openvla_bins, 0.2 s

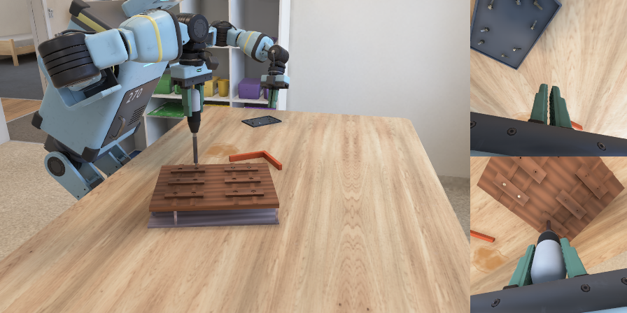R -110 -124 1070, 0 93 38, -57 31 -76, 36. L 151 -211 1653, -13 99 -1, 82 10 -57, 5. Base. Camera 1286, -1 -93 -38

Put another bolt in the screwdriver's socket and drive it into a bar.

128 128 128 128 128 128 1 134 127 147 153 78 118 18 128 128 128
